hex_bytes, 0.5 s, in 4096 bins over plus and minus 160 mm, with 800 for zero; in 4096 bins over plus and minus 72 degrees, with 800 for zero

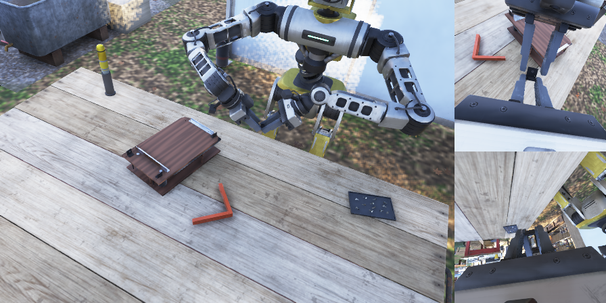R 139 719 875, 67 74 3, -3 -2 100, 29. L 170 730 875, -74 67 -1, -3 -2 100, 19. Base. Camera 921, 4 70 71, 100 -6 0

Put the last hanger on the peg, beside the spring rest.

8087F5818800800800DEF800800800800800800E53800800800
